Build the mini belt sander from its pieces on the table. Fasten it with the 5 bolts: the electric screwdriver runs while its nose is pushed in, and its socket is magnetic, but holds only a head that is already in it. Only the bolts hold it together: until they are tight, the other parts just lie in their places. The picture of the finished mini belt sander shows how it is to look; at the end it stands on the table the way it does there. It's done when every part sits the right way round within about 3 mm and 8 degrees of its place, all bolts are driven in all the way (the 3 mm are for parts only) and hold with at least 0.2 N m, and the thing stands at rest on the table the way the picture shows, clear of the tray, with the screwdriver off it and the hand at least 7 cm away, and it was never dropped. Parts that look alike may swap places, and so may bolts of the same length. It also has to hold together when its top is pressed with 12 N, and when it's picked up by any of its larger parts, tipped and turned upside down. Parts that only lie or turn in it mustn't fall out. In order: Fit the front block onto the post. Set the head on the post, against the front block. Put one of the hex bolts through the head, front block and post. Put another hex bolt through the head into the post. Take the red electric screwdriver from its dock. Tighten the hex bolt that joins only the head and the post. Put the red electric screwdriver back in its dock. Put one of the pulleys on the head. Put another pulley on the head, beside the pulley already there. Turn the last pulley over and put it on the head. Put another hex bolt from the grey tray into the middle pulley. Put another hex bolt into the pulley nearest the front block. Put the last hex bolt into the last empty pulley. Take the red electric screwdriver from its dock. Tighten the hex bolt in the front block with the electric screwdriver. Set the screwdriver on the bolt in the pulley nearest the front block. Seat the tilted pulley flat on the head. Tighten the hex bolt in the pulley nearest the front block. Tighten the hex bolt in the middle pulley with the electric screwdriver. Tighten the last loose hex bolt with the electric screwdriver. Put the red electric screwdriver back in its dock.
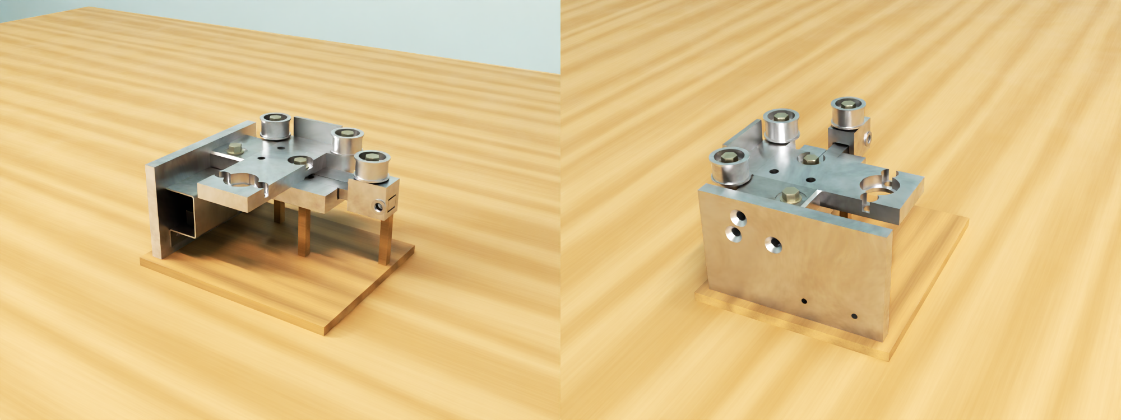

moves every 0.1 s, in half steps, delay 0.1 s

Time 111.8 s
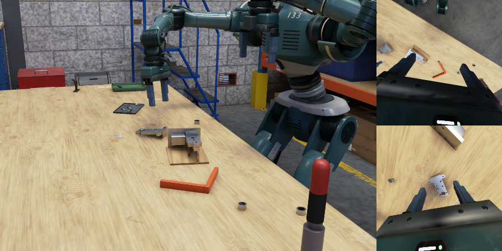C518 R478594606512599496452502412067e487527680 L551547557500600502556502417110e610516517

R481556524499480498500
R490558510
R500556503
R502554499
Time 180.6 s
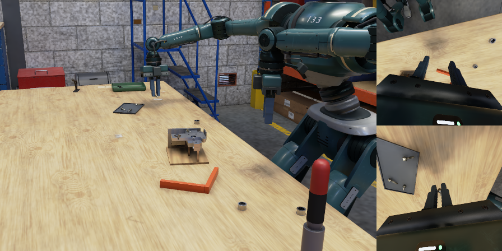C518 R468611698504599484593502537011e539539711 L556584529501600501489501401048e603525471

hold
hold
hold
hold
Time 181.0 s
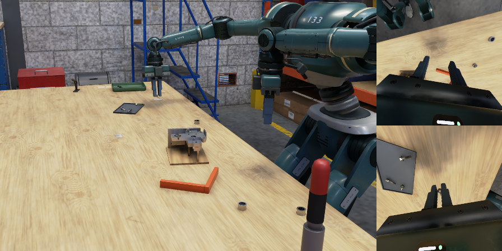C518 R469611698504599484593502536011e540539711 L555584529501600501489501401048e603525471

hold
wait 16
R500494500500500500495
R500482500
R504474485497490502500
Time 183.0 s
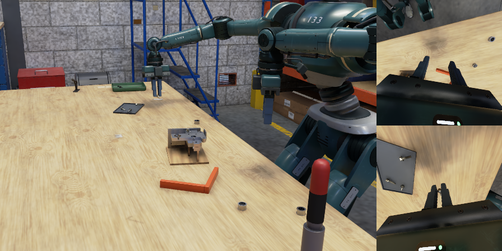C518 R469610698504599484593502536011e540539711 L555584529501600501489501401048e603525471

R510474460490472507500
R515480439485456511500
R518486427482448513500
R519492424481446514500
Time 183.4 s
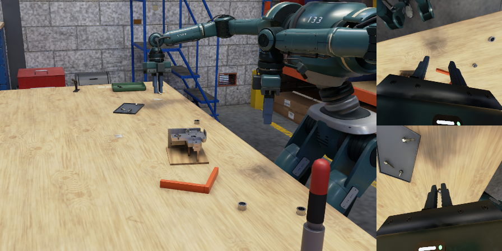C518 R470605688503597478583510555011e542538714 L555584529501600501489501401048e603525471

R519492421479444513500
R518490423481446514500
R518488423481446514500
R520488423479446515500
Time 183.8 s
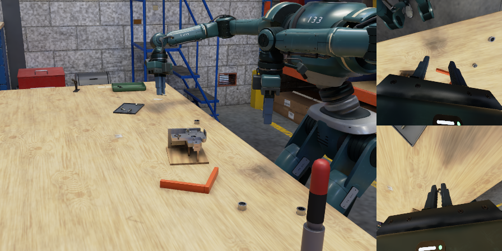C518 R474603671504594466553527580011e543538714 L555584529501600501489501401048e603525471

R522490425477448517500
R522492425479448518500
R520490426477448519500
R520490426477450519500
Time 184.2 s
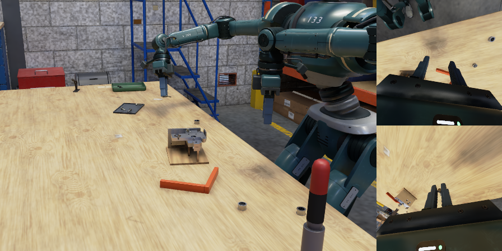C518 R478601655508589455516544589011e541540712 L555584529501600501489501401048e603525471

R520490423475450521500
R521490420477450522500e485504486
R524490421475450523500
R522488422475452523500
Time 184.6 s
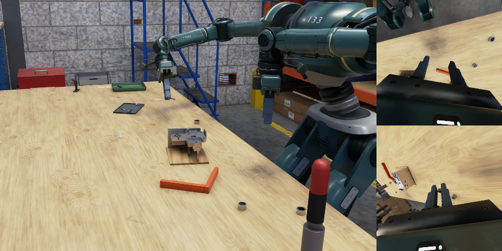C518 R483598638513582444477557579011e538541710 L555584529501600501489501401048e603525471

R522490419472454523500
R521490417471454524500
R524490418470456527500
R524490421470456527500
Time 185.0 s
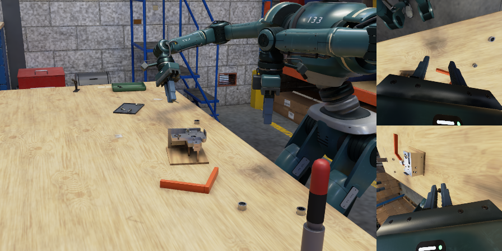C518 R488596620520573434443563552011e534546705 L555584529501600501489501401048e603525471

R524486421469458528500
R522486419469458528500
R526486417467460529500
R523486416465462530500
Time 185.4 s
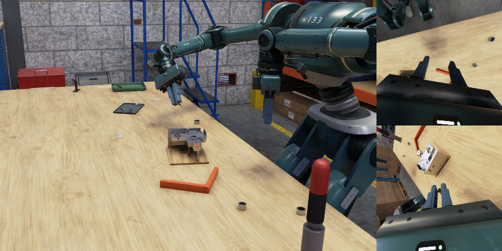C518 R494592604528562427420557517011e530551698 L555584529501600501489501401048e603525471

R523488416462464530500
R523486413462466530500e480530453
R524484415462468530500
R524482415461468531500
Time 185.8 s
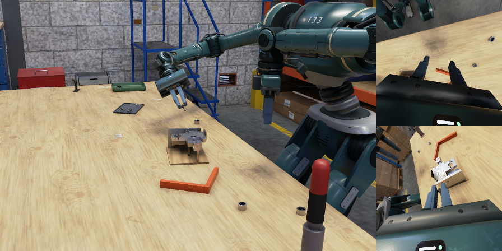C518 R499589586536549420409538482011e526558688 L555584529501600501489501401048e603525471

R524484415459468532500
R524492421462472530500
R520506433467476526500
R514522452477482519500
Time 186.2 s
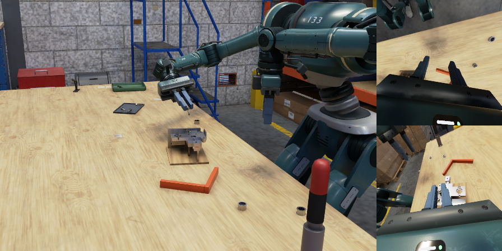C518 R504587572543537418410512458011e524564679 L555584529501600501489501401048e603525471

R505534476487492509500
R500538493
R500532500
R502520499
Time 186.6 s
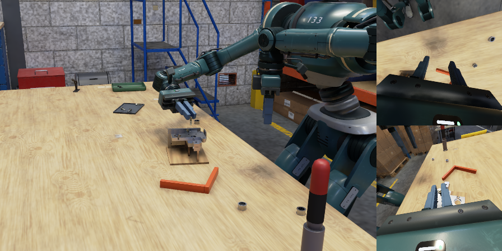C518 R506593566547531417413499451011e525571671 L555584529501600501489501401048e603525471

hold
R500502500
hold
hold
hold
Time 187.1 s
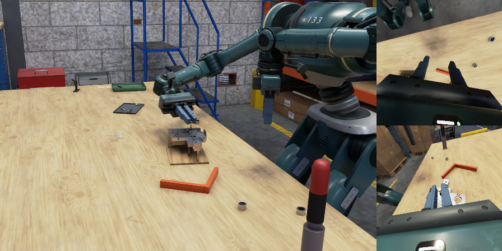C518 R506595565547532417413500451011e526572671 L555584529501600501489501401048e603525471

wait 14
R500500497
R504500492
R508502484
R510510480
R509516481
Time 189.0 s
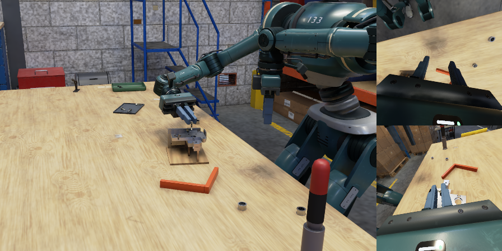C518 R507595564547532417413500451011e526572670 L555584529501600501489501401048e603525471

R506518488
R504516495
hold
R498504501
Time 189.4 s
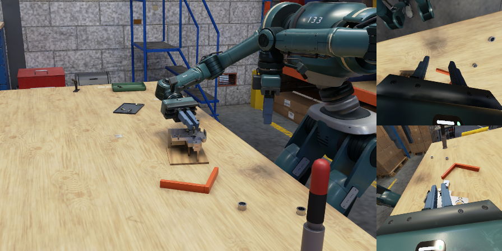C518 R508599561547532417413500451011e526574668 L555584529501600501489501401048e603525471

hold
hold
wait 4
R500504500
R500508500501498502500
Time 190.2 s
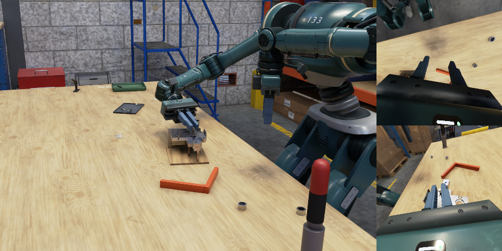C518 R508599561547532417413499451011e526574668 L555584529501600501489501401048e603525471

R500508500
R498506501
R498506501
R500508500
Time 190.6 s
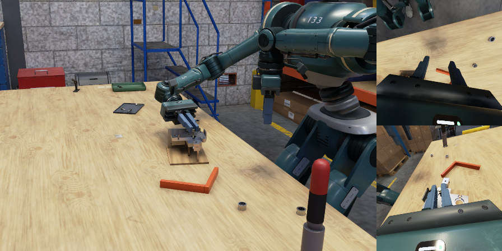C518 R508601561547532418413499450011e526574667 L555584529501600501489501401048e603525471

R499506498
R497508500
R500500500
R500500500
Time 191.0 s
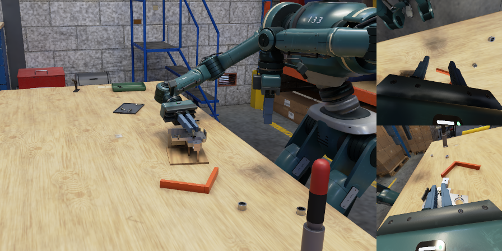C518 R508601561547532418413499450011e526574667 L555584529501600501489501401048e603525471

hold
hold
hold
hold
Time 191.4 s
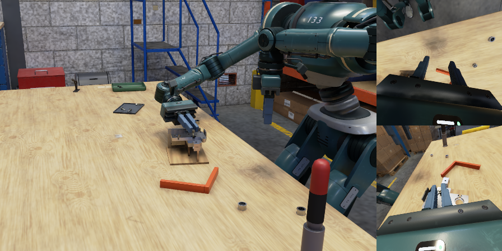C518 R508601561547532418413499450011e526574667 L555584529501600501489501401048e603525471

hold
hold
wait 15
R500502500
hold
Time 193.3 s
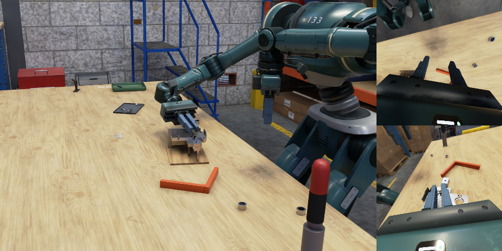C518 R508601561547532418413499450011e526574667 L555584529501600501489501401048e603525471

hold
R501504502
hold
hold
R502504499502500499500
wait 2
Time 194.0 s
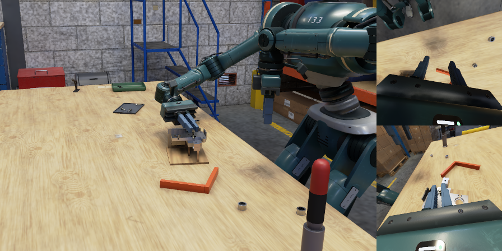C518 R508601561547532418413500450011e526574667 L555584529501600501489501401048e603525471

hold
R500498500e506508498
hold
hold
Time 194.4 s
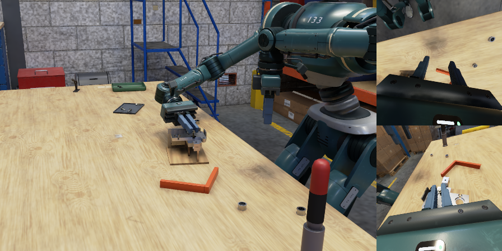C518 R508601561547532418413500450011e527575666 L555584529501600501489501401048e603525471

R500502500
R500506500
R501508502
R501508502500502500500
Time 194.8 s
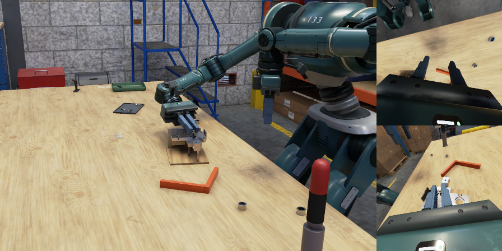C518 R508602561547532418413500450011e527576666 L555584529501600501489501401048e603525471

R500508500
R500508500
hold
hold
